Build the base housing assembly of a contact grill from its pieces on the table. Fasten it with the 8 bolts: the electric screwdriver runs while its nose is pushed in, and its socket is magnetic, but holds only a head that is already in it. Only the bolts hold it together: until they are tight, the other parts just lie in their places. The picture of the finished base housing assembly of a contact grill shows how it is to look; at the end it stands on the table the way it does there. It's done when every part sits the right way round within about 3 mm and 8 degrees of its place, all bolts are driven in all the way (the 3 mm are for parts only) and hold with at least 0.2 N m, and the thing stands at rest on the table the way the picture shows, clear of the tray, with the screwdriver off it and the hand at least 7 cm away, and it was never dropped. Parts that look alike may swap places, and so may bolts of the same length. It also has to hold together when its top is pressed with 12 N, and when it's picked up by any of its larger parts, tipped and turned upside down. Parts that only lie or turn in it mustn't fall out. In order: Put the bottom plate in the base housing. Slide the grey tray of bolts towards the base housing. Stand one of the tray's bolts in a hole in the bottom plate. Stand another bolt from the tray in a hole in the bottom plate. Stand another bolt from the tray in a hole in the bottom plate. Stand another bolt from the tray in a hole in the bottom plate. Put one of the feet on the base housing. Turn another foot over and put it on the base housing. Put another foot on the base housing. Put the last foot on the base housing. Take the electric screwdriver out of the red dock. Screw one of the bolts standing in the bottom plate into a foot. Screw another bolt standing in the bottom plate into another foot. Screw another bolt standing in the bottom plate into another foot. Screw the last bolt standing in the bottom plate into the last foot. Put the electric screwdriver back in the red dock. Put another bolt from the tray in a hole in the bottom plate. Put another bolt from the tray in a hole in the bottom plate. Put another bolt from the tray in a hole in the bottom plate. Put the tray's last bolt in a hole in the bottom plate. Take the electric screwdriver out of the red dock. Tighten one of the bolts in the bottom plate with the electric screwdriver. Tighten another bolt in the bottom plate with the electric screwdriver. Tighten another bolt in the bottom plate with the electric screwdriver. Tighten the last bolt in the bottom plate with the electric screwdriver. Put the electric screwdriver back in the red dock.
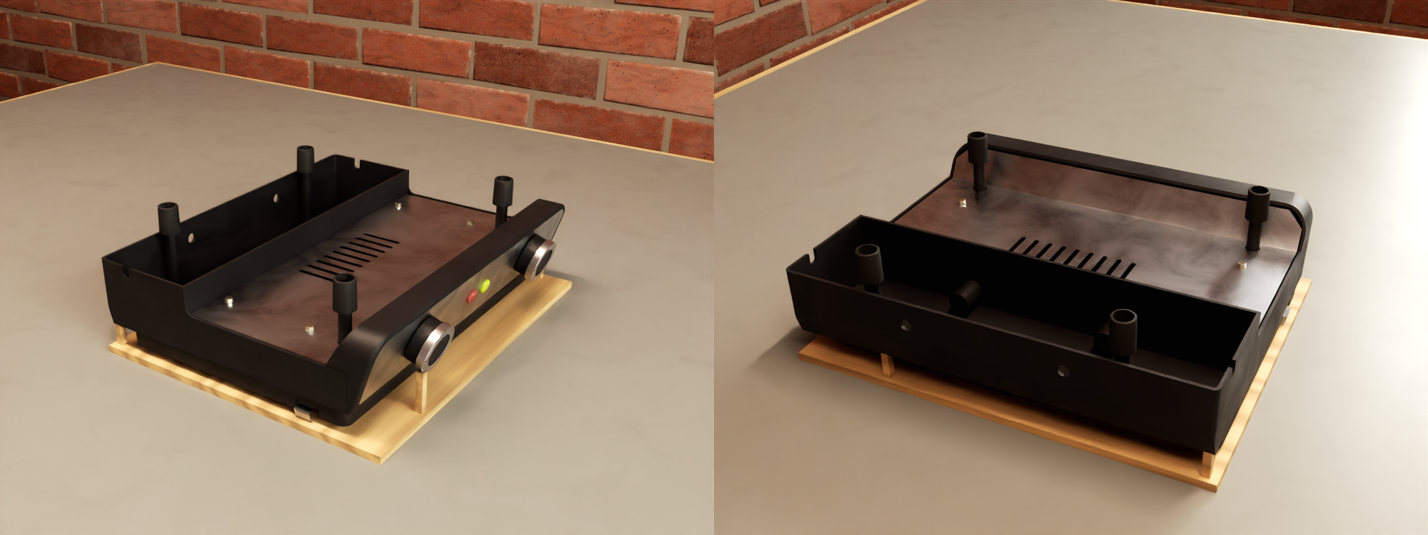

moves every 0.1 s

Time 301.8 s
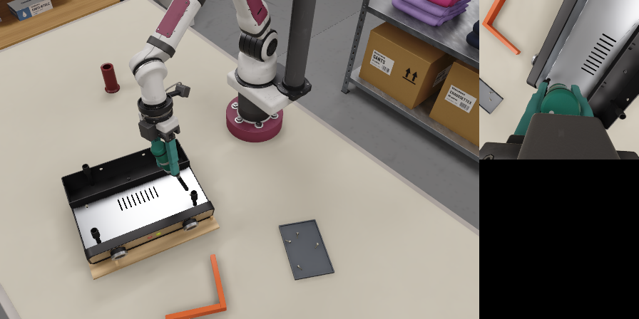C549 R458698409505599486422513562035

hold
R500499500500500500500
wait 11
R501500500
R502505501
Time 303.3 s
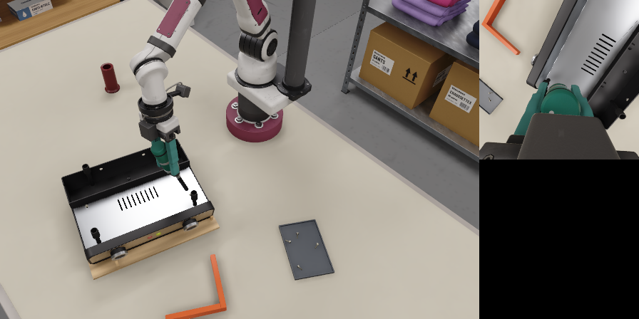C549 R458698409505599486422513562035

R502509502
R503510502
R503509501
R503507501
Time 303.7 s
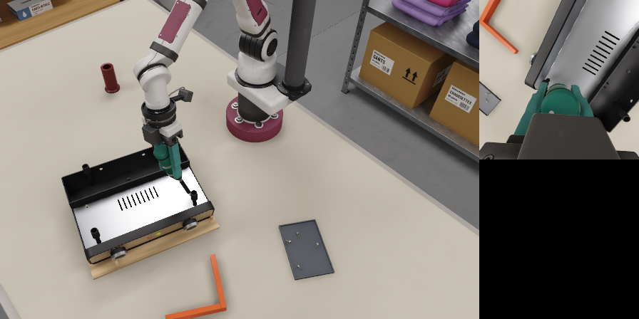C549 R459702410505599486422512562035

R502504501
R501501501
R501500501
hold
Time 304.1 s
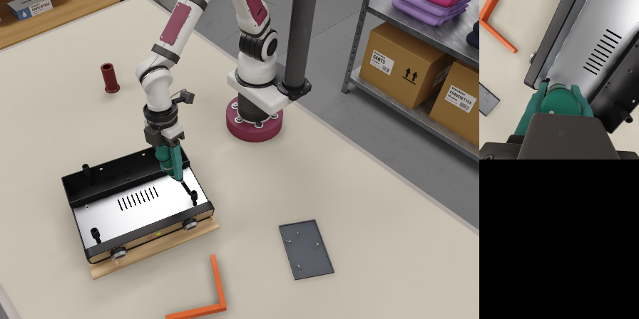C549 R460703410505599486422513562035

R502500501500499501500
R506499502497496505500
R510497504495492510500
R512497505494489511500
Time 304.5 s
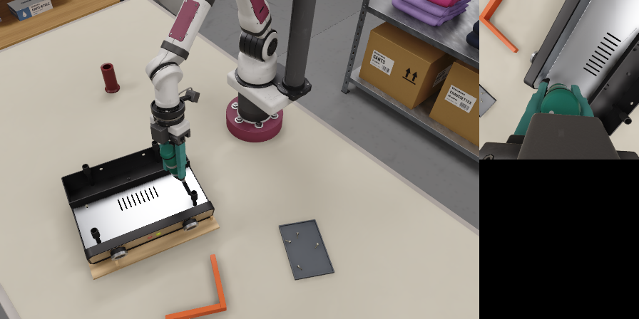C549 R462702411498598482418509557035

R512497504494486510500
R511498504496484510500
R510499503497483508500
R507499502498482504500
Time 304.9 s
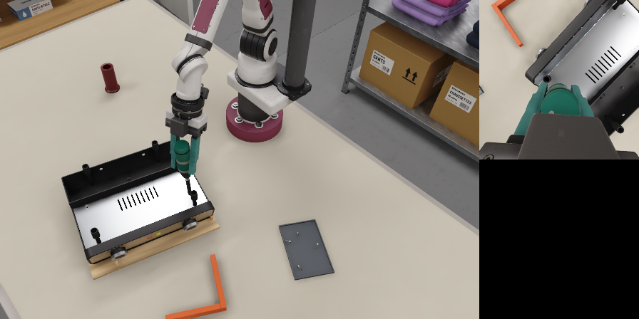C549 R467702413488595472407500538035

R504499501500481501500
R502500500501483500500
R501500500501488500500
R499500500500500500500
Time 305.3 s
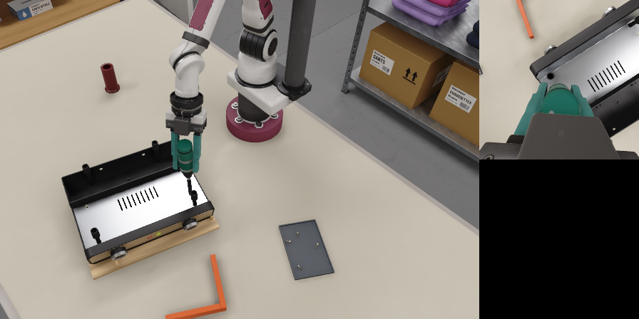C549 R468702413494595470401499516035

R498500500500512500500
R498500500500519500500
R499500500500516500500
R500500500500500500500
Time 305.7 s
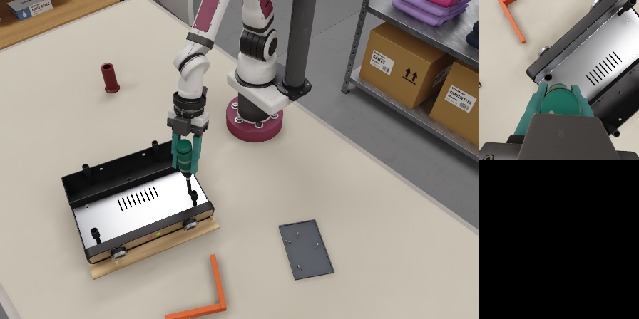C549 R467702413488595472406498535035

R501500500500484500500
R502500500500476500500
R502500500500474500500
R502500500500474500500
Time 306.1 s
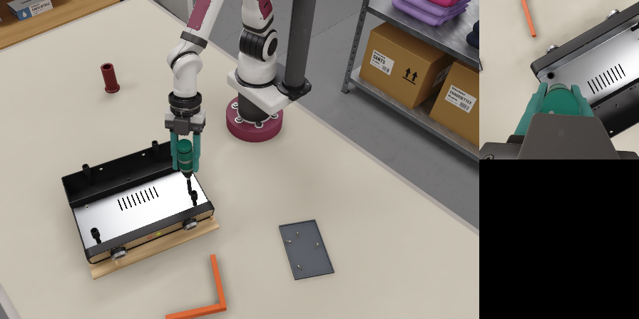C549 R468702413496595470400499507035

R502500500500475500500
R502500500500475500500
R502500500500474500500
R501500500500474500500
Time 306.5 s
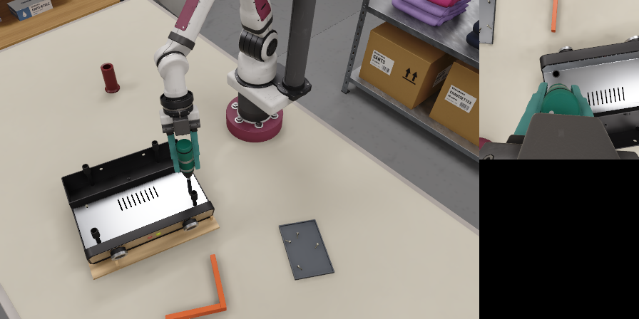C549 R469702414508595471404499471035

R501500501499474500500
R502500501499475500500
R502500501500475500500
R501500501500474500500
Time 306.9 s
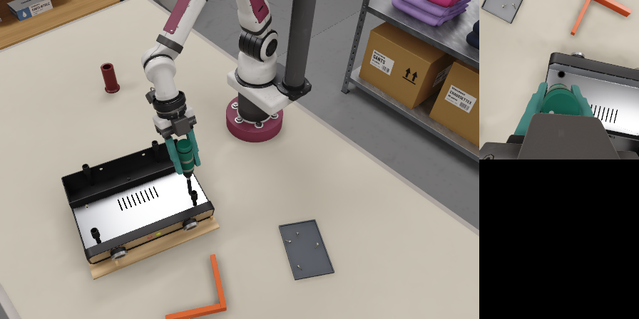C549 R470702415518595475421499439035

R501500501500474500500
R501500501499475501500
R501500501499475501500
R501500502499475501500
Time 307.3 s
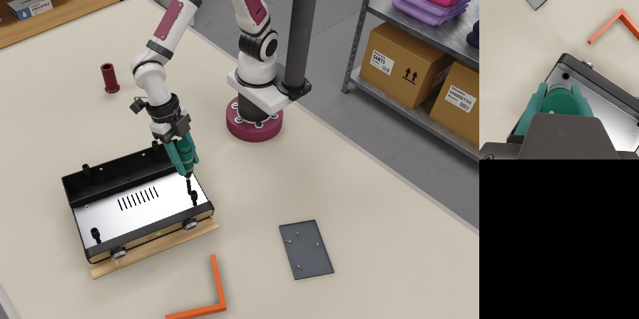C549 R470702416526595483448498415035

R501500502500474500500
R501500502500475500500
R500500501500475500500
R500500501499475500500
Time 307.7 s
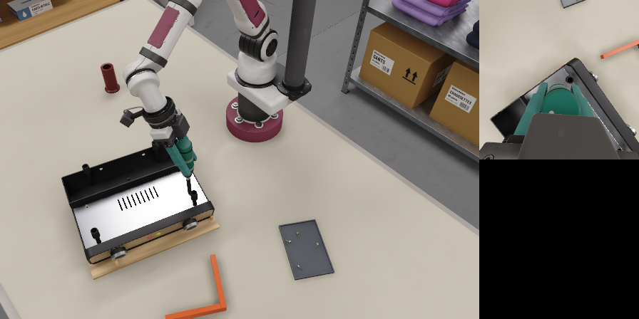C549 R470702416530595493482498402035

R500499502500477500500
R500493501500486500500
R501488500500495500500
R501485501
